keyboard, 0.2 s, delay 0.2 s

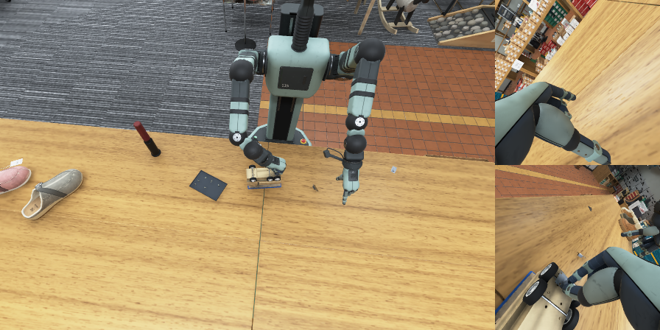R 114 885 469, 4 100 -2, 100 -4 -2, 0, tips 13 32 104, 14 45 105, 5 37 54, -9 36 48. L 350 836 354, 0 100 0, -5 0 100, 61, tips 12 11 103, 13 -89 104, 5 -37 62, -8 -34 55. Base. Camera 983, -1 87 49, 100 1 0

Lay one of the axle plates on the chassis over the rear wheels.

R> f1 L> x1
